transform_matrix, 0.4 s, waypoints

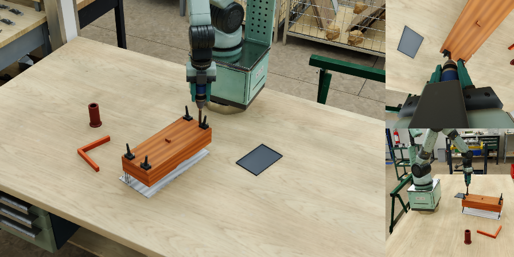R 347 57 245, 0 0 -100, 50 -87 0, 37. Camera 1664 733 1239, -70 -38 -61, -47 88 0
matrix: 0.866 0.501 0.001 0.347 0.501 -0.866 -0.005 0.057 -0.002 0.004 -1.000 0.245; gripper: 0.037

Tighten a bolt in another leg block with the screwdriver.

matrix: 0.866 0.500 -0.003 0.346 0.500 -0.866 0.001 0.057 -0.002 -0.002 -1.000 0.242; gripper: 0.027
